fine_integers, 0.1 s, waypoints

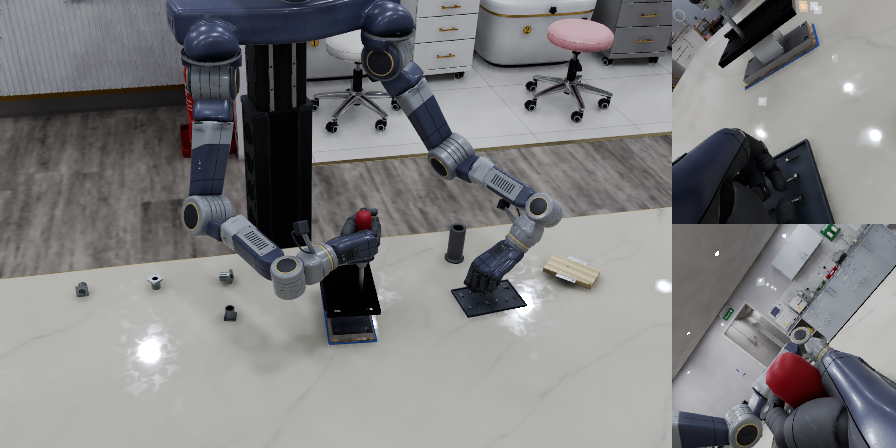R 400 32 238, -77 64 8, 64 76 10, 0, tips 35 62 104, 20 35 71, 5 36 69, -9 32 63, -22 31 60. L 483 291 16, 0 -5 -100, -6 100 -5, 0, tips 17 -36 106, 18 -58 108, 6 -44 74, -10 -40 66, -21 -39 59. Base. Camera 1615 -572 1149, -75 33 -57, 38 92 2
40010,3217,23772,-4420,-14542,-6418,0,3535,6164,10362,1973,3510,7110,532,3598,6878,-918,3226,6349,-2175,3115,6047,48304,29094,1570,-910,31362,-839,48,1739,-3560,10647,1842,-5837,10799,630,-4380,7427,-983,-4038,6586,-2126,-3912,5944,0,0,0

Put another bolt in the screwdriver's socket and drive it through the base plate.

40035,3261,23181,-4426,-14367,-6407,0,3412,6440,10270,2113,4691,5791,604,4344,5827,-1022,4184,5494,-2194,4024,4665,48304,29094,770,-786,31333,-1005,0,1730,-3570,10646,1804,-5774,10805,625,-4384,7442,-987,-4049,6584,-2119,-3925,5935,4,14,3
